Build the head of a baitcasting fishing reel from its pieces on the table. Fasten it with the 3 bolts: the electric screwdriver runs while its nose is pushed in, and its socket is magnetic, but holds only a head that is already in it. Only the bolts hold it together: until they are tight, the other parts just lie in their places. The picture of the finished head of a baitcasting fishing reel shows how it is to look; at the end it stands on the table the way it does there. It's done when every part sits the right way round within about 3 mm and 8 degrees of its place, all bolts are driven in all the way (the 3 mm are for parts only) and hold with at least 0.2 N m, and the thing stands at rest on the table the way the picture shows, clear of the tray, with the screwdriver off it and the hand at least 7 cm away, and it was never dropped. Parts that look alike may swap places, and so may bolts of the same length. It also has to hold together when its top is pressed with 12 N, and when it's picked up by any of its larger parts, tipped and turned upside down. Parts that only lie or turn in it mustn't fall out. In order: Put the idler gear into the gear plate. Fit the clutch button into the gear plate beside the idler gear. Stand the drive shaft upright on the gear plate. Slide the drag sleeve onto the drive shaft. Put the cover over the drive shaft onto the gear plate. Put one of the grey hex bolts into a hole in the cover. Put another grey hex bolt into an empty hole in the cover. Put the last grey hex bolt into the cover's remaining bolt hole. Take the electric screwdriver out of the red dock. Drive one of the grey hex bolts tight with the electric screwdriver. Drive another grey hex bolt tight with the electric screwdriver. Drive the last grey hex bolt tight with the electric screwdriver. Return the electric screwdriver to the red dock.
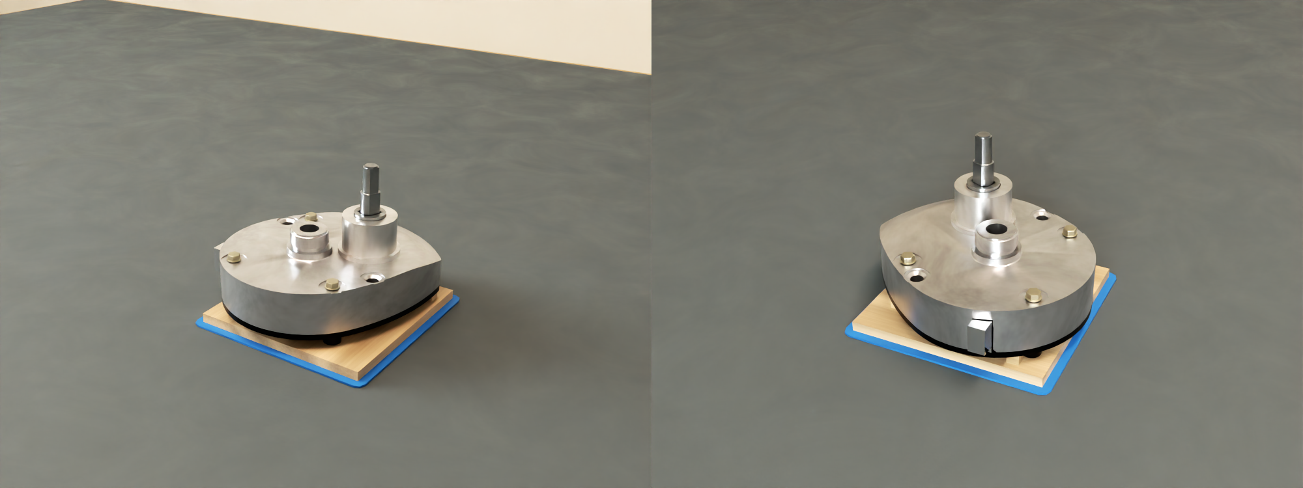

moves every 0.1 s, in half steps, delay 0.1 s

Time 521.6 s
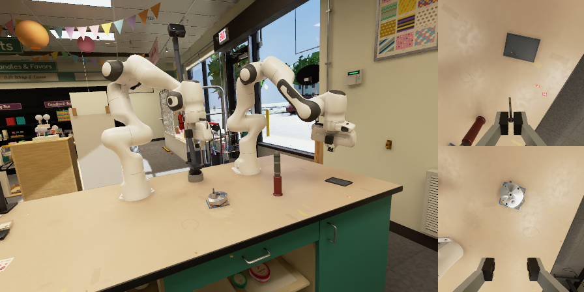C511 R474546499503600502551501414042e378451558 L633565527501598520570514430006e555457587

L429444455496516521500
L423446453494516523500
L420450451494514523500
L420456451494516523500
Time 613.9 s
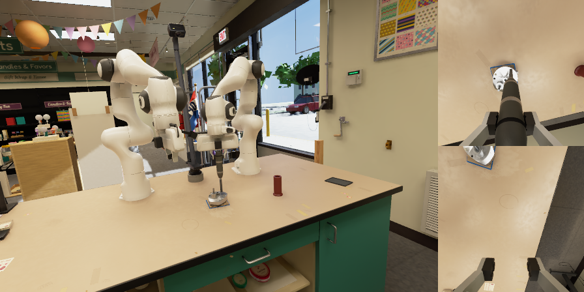C511 R453546453503600502551500414042e384451540 L494563517501600500600499507032e544451605

hold
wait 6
L499506502
L499502502
L499496502
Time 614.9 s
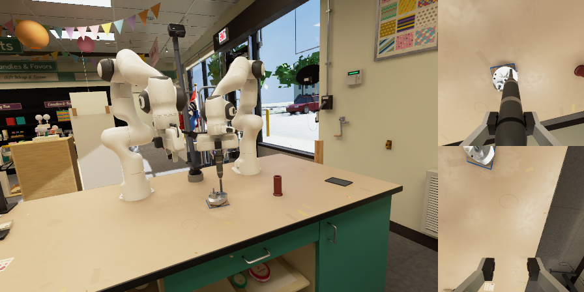C511 R453546453503600502551500414042e384451540 L494563517501600500600499507032e544451606

L502494501
L502492501
L500488500
L500482500
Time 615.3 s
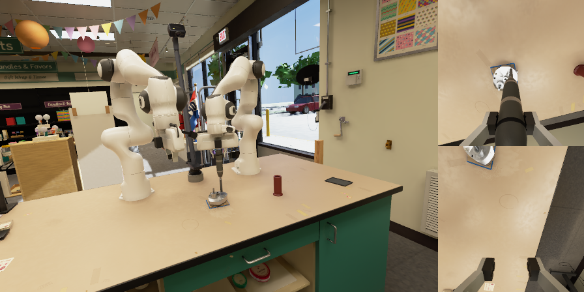C511 R453546453503600502551500414042e384451540 L494562517501600500600499507032e545451606

L500482500
L501480498
L500480500
L498486499
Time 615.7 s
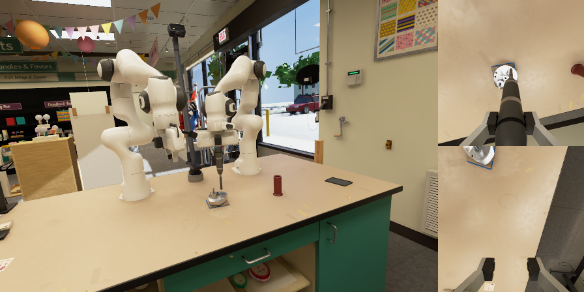C511 R453546453503600502551500414042e384451540 L495558517501600500600499507032e547451608

hold
L500498500
hold
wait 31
L497494501
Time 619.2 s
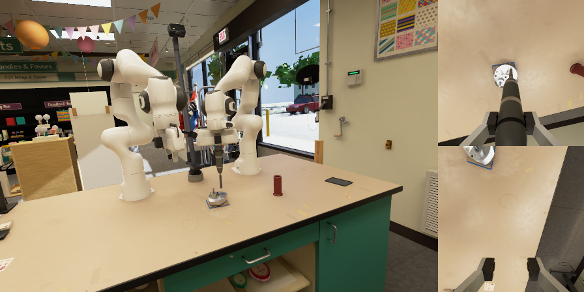C511 R453546453503600502551500414042e384451540 L494557517501600500600499507032e548451608

L492488497
L475486491
L457488486
L446496483499500502500
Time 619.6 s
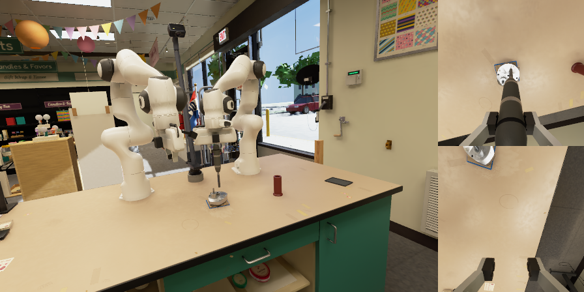C511 R453546453503600502551500414042e384451540 L491555515500600500600500507032e547451608

L449504483
L465512488
L482512495
L496508499
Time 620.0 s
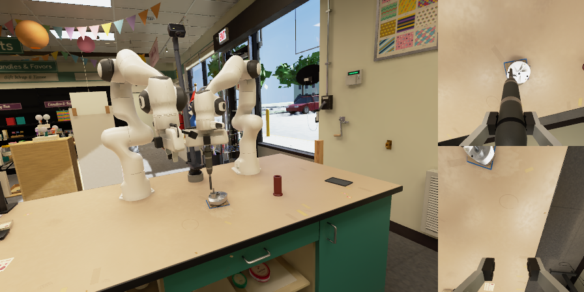C511 R453546453503600502551500414042e384451540 L481557512500600500600500507032e537452603

hold
hold
hold
hold
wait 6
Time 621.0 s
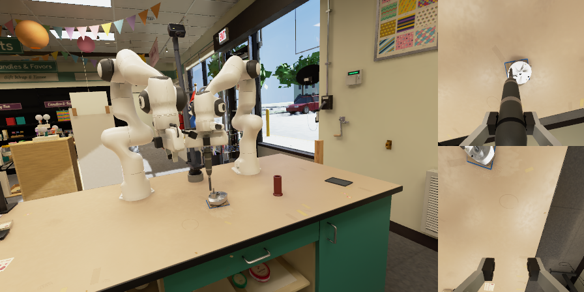C511 R453546453503600502551500414042e384451540 L481558513500600500600500507032e537452603

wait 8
L501498498
L501502498
L504508498
L503510499
L501510498
L500508500
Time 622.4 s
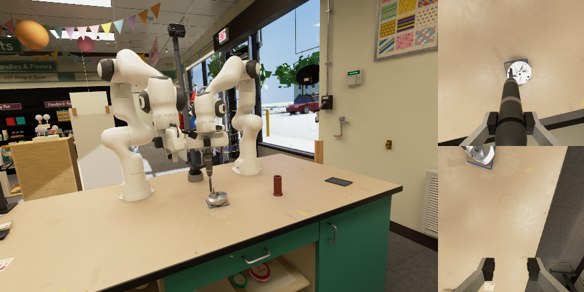C511 R453546453503600502551500414042e384451540 L482559512500600500600500507032e536452602

L499506502
L499506502
L501508503
L502508501
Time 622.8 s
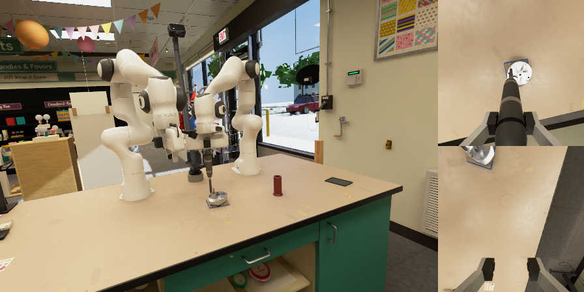C511 R453546453503600502551500414042e384451540 L482560512500600500600500507032e536452602

L500510500
L502512501
L502512501
hold
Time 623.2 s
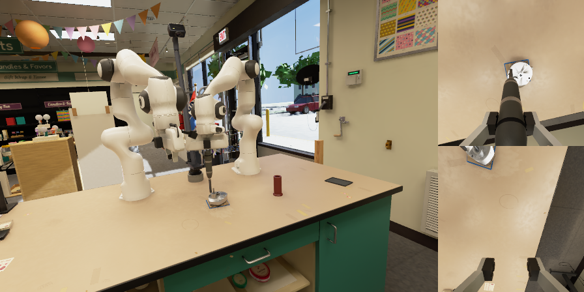C511 R453546453503600502551500414042e384451540 L482561512499600501600501507032e535452602

hold
hold
hold
hold
